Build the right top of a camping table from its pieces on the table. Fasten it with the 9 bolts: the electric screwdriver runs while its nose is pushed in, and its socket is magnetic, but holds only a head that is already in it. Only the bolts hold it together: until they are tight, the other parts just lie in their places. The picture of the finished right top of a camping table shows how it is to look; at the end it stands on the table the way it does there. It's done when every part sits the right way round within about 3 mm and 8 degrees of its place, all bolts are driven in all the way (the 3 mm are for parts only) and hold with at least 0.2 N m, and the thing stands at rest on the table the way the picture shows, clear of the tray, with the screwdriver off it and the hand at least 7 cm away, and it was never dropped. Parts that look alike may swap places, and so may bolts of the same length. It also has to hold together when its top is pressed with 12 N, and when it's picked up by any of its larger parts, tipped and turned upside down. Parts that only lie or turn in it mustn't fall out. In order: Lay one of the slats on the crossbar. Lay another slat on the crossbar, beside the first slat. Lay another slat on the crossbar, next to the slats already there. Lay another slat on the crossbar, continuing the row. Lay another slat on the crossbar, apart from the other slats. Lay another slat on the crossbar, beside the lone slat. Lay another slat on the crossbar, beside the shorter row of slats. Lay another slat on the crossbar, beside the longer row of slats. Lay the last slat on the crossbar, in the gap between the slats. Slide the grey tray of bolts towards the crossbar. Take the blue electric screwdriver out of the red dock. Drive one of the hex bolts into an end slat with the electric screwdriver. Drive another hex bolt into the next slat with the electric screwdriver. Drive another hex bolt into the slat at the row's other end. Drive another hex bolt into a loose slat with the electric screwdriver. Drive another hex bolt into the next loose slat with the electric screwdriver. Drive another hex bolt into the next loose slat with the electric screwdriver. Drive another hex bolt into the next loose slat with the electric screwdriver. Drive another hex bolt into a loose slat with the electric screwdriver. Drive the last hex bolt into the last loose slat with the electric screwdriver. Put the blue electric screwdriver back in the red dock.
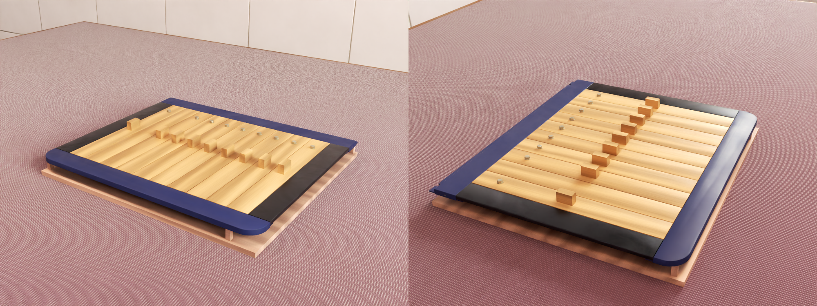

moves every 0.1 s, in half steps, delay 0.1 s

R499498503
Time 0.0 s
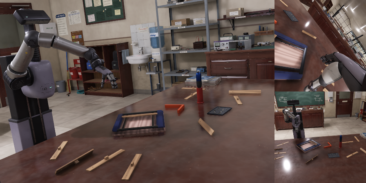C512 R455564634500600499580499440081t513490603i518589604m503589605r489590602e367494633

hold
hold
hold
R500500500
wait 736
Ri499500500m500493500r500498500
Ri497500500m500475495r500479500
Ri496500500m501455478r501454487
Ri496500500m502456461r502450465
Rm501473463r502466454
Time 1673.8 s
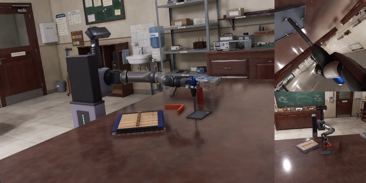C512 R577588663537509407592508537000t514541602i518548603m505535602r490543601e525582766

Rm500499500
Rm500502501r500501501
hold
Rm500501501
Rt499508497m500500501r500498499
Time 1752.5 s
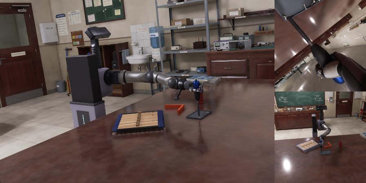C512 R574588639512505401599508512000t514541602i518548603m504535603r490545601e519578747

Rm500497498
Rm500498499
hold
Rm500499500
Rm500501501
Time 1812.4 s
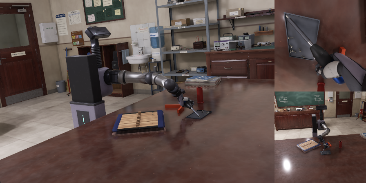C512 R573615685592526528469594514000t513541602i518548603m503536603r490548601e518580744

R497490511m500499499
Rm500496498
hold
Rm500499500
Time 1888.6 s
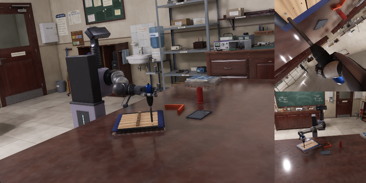C512 R512581614560509420579510560000t513541602i518548603m503535603r490546601e465574708

Rm501499500
hold
hold
Rm500497498
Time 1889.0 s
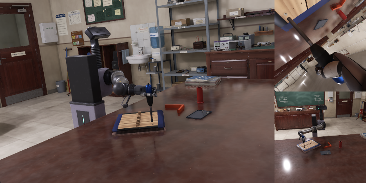C512 R512581614560509420579510560000t514541602i518548603m504536603r490546601e465574708

hold
hold
Rm501499500
hold
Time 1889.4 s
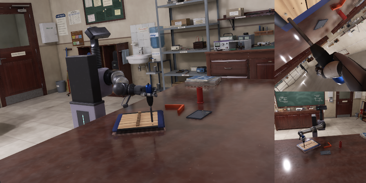C512 R512581614560509420579510560000t513541602i518548603m503535602r490546601e465574708

hold
Rm500497498
Rm500496498
Rm500497498
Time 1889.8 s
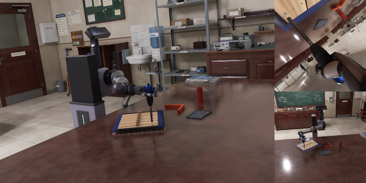C512 R512581614560509420579510560000t514541602i518548603m504536603r490546601e465574708

Rm500498499
hold
hold
Rt499508496
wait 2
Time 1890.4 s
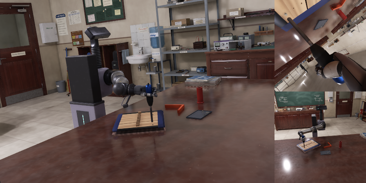C512 R512581614560509420579510560000t513541602i518548603m503535603r490546601e465574708

Rt499508497
hold
hold
hold
hold
hold
Rt500508497
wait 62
Rm501499500
hold
hold
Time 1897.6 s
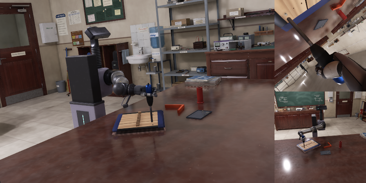C512 R512581614560509420579510560000t513541602i518548603m504535603r490546601e465574708

Rm500497499
Rm500497498
hold
R501494506
R513490506500504500500t498509496
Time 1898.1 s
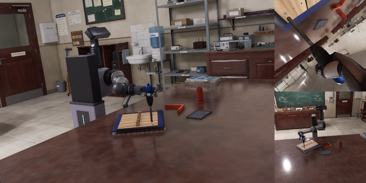C512 R512581614560509420579510560000t514541602i518548603m505535603r490546601e465574708

R529486506499506498500m499497498
R562478508500512496500
R590470508499516494500
R611462508498520492500m500499500
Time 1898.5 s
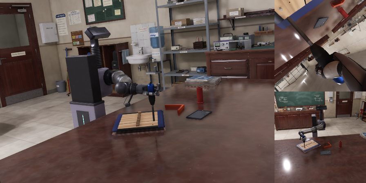C512 R516580614557508419581509558000t513541602i518548603m504535602r490546601e472573709

R621460509499522491500t500508497m500500501
R626464515499524491500
R630472524501524490500
R632480532504526491500
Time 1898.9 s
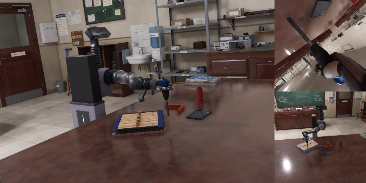C512 R534574615548505413587506548000t513541602i518548603m503535603r490546601e486572714

R631486539507526489500m501499499
R629494548510524490500
R625500557514522488500m500498499
R618504568521518488500
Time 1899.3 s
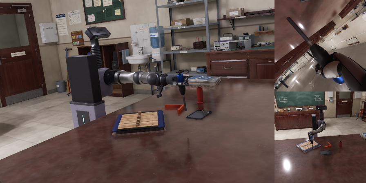C512 R556572620536506407593499536000t514541602i518548603m504536603r490546601e498573722

R609508580526516492500m500498499
R592516590521514504500m501499500
R578526598512516516500
R563532605495520524500
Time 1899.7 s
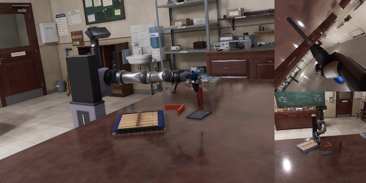C512 R575575633526517405596493525000t513541602i518548603m504535603r490546601e512577735

R551536604485522525500m500497499e558564605
R537540587480518521500m500497498
R524546565481514515500
R511548535
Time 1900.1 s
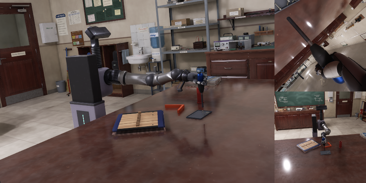C512 R583580647515514402599506516000t514541602i518548603m504535603r490546601e519585747

R505542516t498509496
R501526506
R499512503
hold
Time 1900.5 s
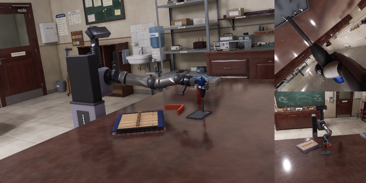C512 R585588650511509401599510512000t515540602i518548603m505535603r490546601e520590752

hold
hold
hold
hold
hold
Rt497509496
hold
hold
hold
hold
Ri499493497
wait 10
Rm499497498
hold
hold
Rm499498499
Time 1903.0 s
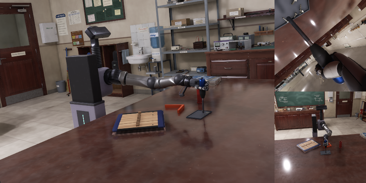C512 R585588650511509401599510512000t514541602i518548603m505535602r490546601e520590752

Rm500499500
Rm500500501
Rm500503503
Rm500500501
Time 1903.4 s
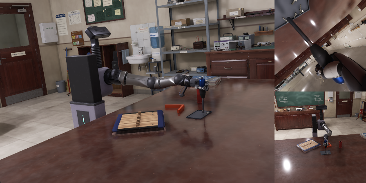C512 R585588650511509401599510512000t513541602i518548603m504535602r490546601e520590752

Rm500499500
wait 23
Rm500499499
hold
hold
hold
hold
Rt498508497
hold
hold
hold
Rm500500501
hold
hold
Ri500493498m500499500
hold
hold
hold
hold
hold
hold
hold
hold
hold
hold
hold
hold
hold
hold
hold
hold
hold
R497496495
R494494482498500497500
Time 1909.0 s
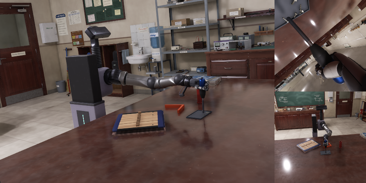C512 R585588650511509401599510512000t513541602i518548603m504535603r490546601e520590752

R492496474497500495500
R490500471497498495500
R492504479
R495508491t499509496
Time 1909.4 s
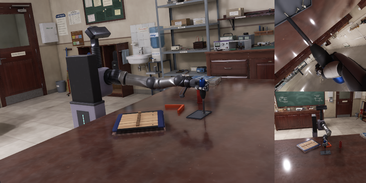C512 R584588647511508401599508512000t513541602i518548603m504535603r490546601e519589749

R499506503499500498500
R506504510
R509500516t499508497i499493497
R507498517
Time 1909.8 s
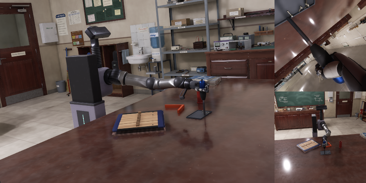C512 R584590646512507401599507513000t513541602i518548603m504535603r490546601e518590748

R506496518
R504496519
R503496521
R500496523
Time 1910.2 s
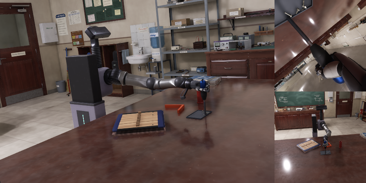C512 R586590648512507401599507512000t513541602i518548603m504535603r490546601e519590750

R497494523
R494496522
R491496521
R488496519
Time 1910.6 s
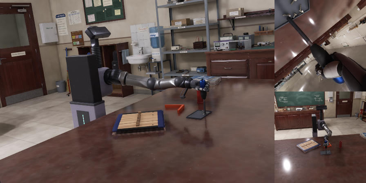C512 R586590651512507401599507512000t513541602i518548603m504535603r490546601e520592753

R487496517
R486496515
R488496511
R491498508
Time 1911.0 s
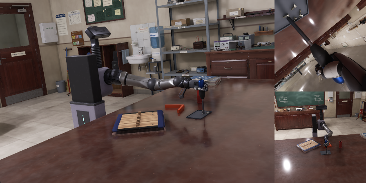C512 R584590654512507401599507512000t513541602i518548603m504535603r490546601e521594757

R493494504
R497488502
R495484503
R491482508
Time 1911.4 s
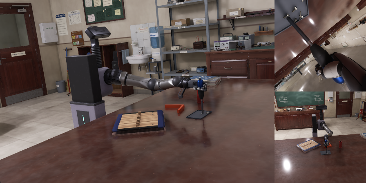C512 R583590655512507401599507513000t513541602i518548603m504535603r490546601e521594758

R486484512
R484486516
R486490515
hold
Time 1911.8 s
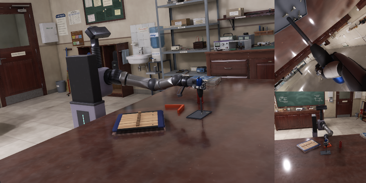C512 R582588656512507401599507512000t513541602i518548603m504535603r490546601e521594760

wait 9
Rm500499499
hold
hold
hold
Rm500500501
hold
hold
Rm500499500
hold
hold
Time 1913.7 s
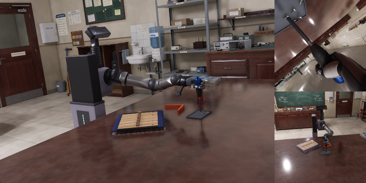C512 R581587657512507401599507512000t513541602i518548603m504535603r490546601e522595761

hold
hold
hold
hold
hold
hold
hold
hold
hold
hold
hold
hold
hold
hold
hold
hold
hold
hold
hold
hold
hold
hold
hold
hold
hold
hold
hold
Rm500499499
hold
hold
Rm500501501
hold
hold
Rm500499500
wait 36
R501496502
R507500496
R516502491503500501500
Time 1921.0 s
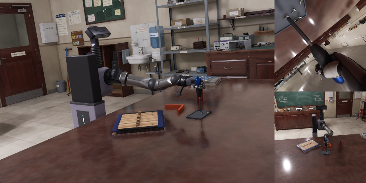C512 R581587657512507401599507512000t513541602i518548603m503535603r490546601e522595761

R521506488
R522508490
R513512495
R504514500502500499500
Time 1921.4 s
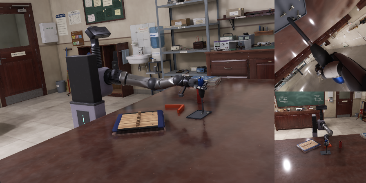C512 R585589655512508401599508512000t513541602i518548603m503535603r490546601e521593758

R494510506
R489504509
R485498511
R485496511
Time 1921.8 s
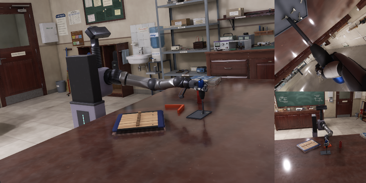C512 R584591655512508401599507512000t513541602i518548603m503535603r490546601e521594758

R489496509
R491496505
R495492503
R495486503m501499499
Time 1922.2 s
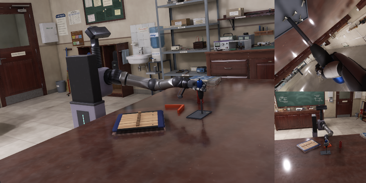C512 R583591656512508401599507512000t513541602i518548603m503535603r490546601e521595760

R494482506
R489480509m500498499
R486482512m500496498
R485484513m500497498
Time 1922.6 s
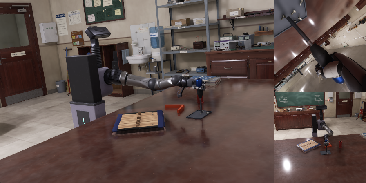C512 R582589657512508401599507513000t513541602i518548603m504535603r490546601e522594760

R488488511m500499499
hold
Rm500501501
hold
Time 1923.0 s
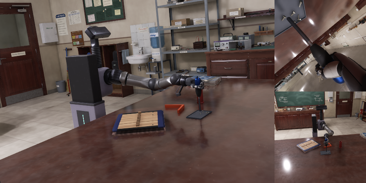C512 R580587658512508401599507512000t513541602i518548603m503535602r490546601e522595762

hold
Rm501499500
Rm501498499
hold
Rm500496497
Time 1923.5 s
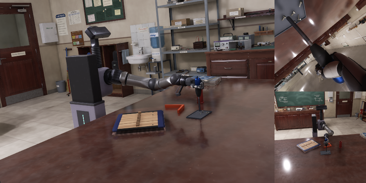C512 R580587658512508401599507512000t514541602i518548603m504536603r490546601e522595763

Rm500495497
hold
Rm500497499
Rm500500501
Rt500509496i499493497
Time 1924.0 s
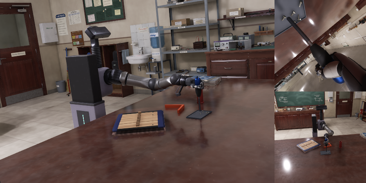C512 R580587658512508401599507512000t513541602i518548603m504535602r490546601e522595763

Rm500499500
Rm500498499
hold
Rm500499500
Rt500508497m500500501
hold
Rm501500500
Rm501499499
